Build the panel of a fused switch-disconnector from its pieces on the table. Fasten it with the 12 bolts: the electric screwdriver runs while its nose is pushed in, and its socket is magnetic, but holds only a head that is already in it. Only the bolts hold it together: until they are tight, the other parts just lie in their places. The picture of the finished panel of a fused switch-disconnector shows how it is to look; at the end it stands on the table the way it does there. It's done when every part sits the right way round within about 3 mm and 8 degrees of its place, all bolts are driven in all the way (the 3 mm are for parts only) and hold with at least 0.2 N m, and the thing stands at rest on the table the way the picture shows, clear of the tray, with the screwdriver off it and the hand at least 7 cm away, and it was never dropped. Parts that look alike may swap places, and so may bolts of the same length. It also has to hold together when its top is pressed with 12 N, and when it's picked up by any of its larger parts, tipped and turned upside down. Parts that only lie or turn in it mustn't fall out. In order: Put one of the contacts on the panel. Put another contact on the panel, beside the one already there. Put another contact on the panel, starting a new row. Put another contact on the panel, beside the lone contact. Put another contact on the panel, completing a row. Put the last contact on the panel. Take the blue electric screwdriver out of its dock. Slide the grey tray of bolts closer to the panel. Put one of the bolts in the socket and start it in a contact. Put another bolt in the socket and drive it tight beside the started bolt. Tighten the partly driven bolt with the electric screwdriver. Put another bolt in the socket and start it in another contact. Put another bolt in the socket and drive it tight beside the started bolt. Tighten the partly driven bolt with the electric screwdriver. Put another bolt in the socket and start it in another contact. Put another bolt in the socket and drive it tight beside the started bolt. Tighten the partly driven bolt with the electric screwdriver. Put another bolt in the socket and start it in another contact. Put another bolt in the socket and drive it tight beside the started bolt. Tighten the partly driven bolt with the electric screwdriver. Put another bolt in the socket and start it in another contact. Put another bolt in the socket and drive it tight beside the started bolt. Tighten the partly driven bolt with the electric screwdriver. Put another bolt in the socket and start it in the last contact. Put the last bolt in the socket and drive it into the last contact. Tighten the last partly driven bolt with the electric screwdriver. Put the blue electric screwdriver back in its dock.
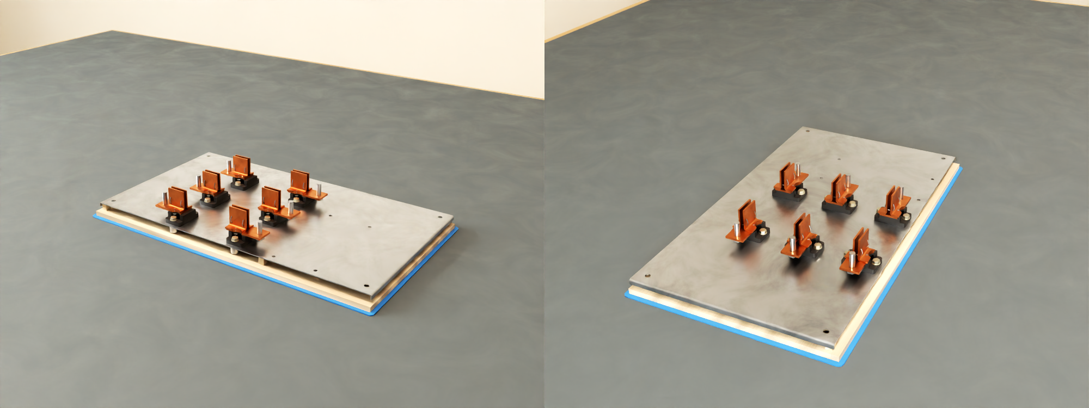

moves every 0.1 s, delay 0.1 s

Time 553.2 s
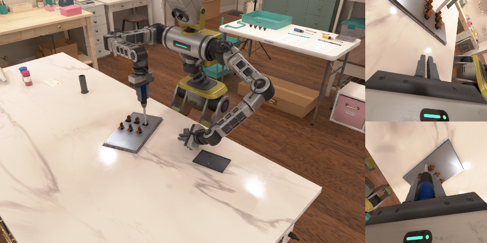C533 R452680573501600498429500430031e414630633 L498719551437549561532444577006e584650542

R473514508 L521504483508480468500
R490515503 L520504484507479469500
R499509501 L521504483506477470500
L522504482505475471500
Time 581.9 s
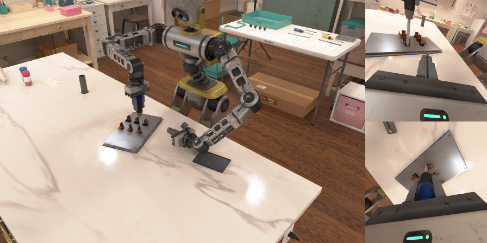C533 R449693574501600499429500429031e410637636 L484717565433513573573499568001e575666544

hold
hold
hold
hold
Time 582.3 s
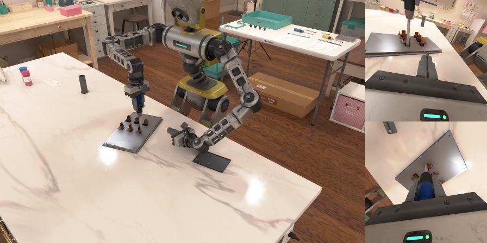C533 R449693574501600499429500429031e410637636 L484717565433513573573499568001e575666544

hold
hold
hold
hold
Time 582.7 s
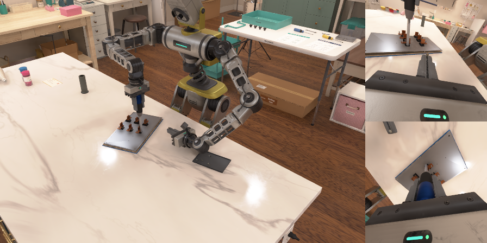C533 R449693574501600499429500429031e410637636 L484717565433513573573499568001e575666544

hold
hold
hold
hold
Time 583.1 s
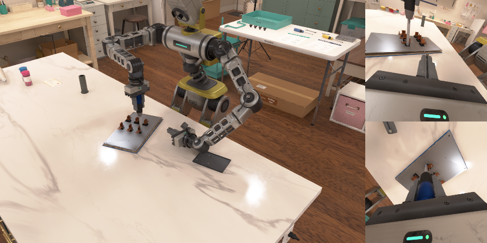C533 R449693574501600499429500429031e410637636 L484717565433513573573499568001e575666544

hold
hold
hold
hold
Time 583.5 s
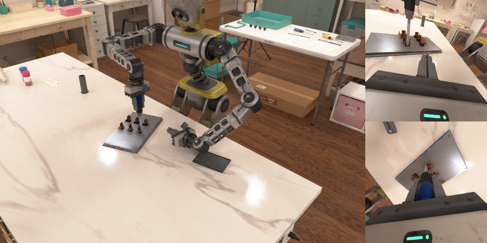C533 R449693574501600499429500429031e410637636 L484717565433513573573499568001e575666544

hold
hold
hold
hold
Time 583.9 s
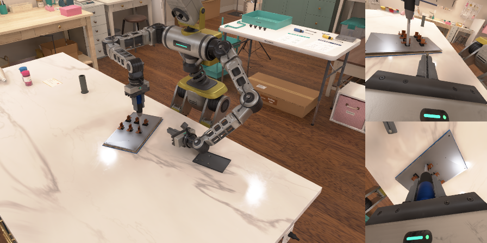C533 R449693574501600499429500429031e410637636 L484717565433513573573499568001e575666544

hold
hold
hold
hold
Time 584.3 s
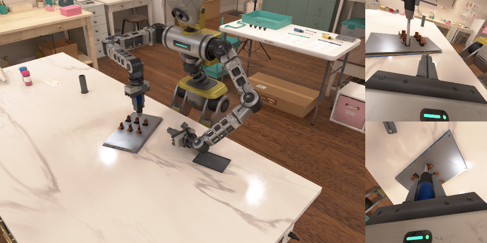C533 R449693574501600499429500429031e410637636 L484717565433513573573499568001e575666544

hold
hold
hold
hold
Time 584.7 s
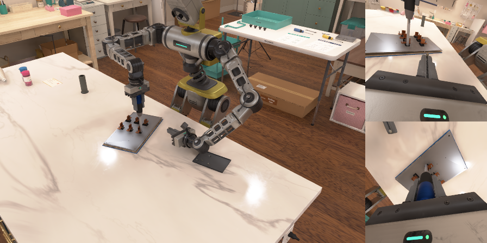C533 R449693574501600499429500429031e410637636 L484717565433513573573499568001e575666544

hold
hold
hold
hold
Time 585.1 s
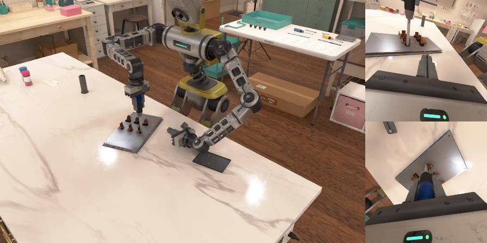C533 R449693574501600499429500429031e410637636 L484717565433513573573499568001e575666544

hold
hold
hold
hold
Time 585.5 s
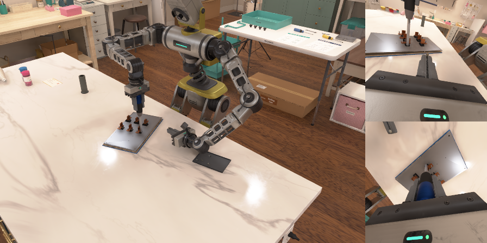C533 R449693574501600499429500429031e410637636 L484717565433513573573499568001e575666544

hold
hold
hold
hold
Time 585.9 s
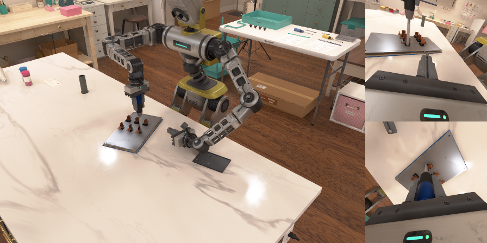C533 R449693574501600499429500429031e410637636 L484717565433513573573499568001e575666544

hold
hold
hold
hold
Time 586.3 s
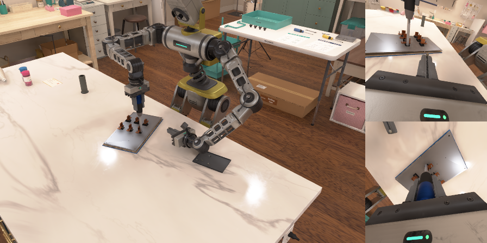C533 R449693574501600499429500429031e410637636 L484717565433513573573499568001e575666544

hold
R500499500
R501494500
R502485499500498500500
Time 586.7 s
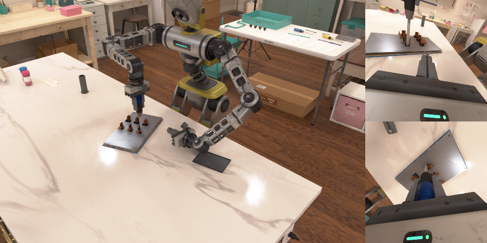C533 R449693574501600499429500429031e410637637 L484717565433513573573499568001e575666544

R504472498500494500500
R508470496500486500500
R517476494500473500500
R524483491500464500500
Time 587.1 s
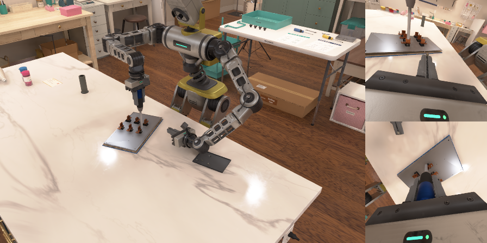C533 R450684574501600499437500422031e411633635 L484717565433513573573499568001e575666544

R526488490500460500500
R525491489500460500500
R526492489500460500500
R527493490500460500500
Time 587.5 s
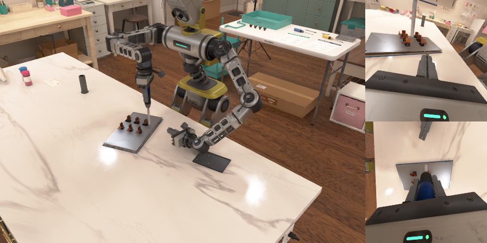C533 R461678570501600500488500401031e418630628 L484717565433513573573499568001e575666544

R527493490499460500500
R526493490499460500500
R526492490500460500500
R525494491500462500500
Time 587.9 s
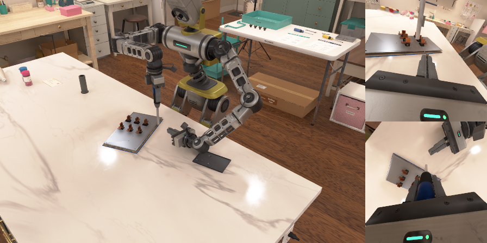C533 R473675566501600500546500411031e427629621 L484717565433513573573499568001e575666544

R522498492500466500500
R516504494500474500500
R508508498500487500500
R502509500500496499500
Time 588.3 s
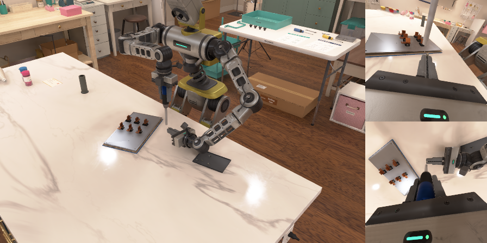C533 R482675562500600501583500444031e435628616 L484717565433513573573499568001e575666544

hold
hold
hold
hold
hold
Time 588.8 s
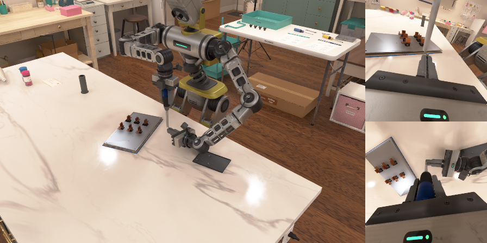C533 R483677562501600501585500447031e435630616 L484717565433513573573499568001e575666544

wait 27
R501500501
R501500504
R501501506
R501501505
R502501503
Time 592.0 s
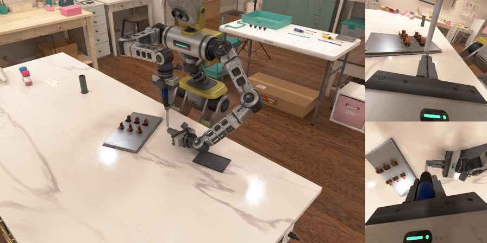C533 R483678564501600501585500447031e434630616 L484717565433513573573499568001e575666544

R501501501
R501501501
R500501500
R500501500
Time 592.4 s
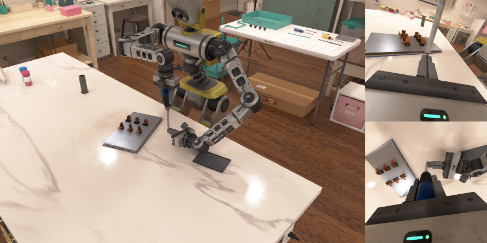C533 R483678564501600501585500447031e434631617 L484717565433513573573499568001e575666544

R501501499
R502501498
R502500498
R502500498 L500500500499500500500
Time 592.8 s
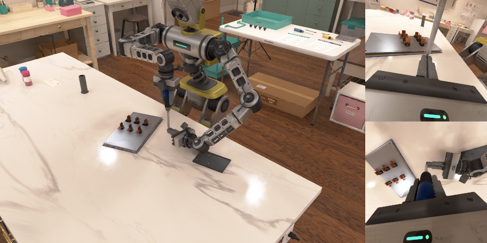C533 R484679564501600502585500447031e435631616 L484717565433513573573499568001e575666544

L500500500496500497500
R500499500500506500500 L500499499494500495500
R499499501500526500500 L501499498493500494500
R499500501500545500500 L502500498495500495500
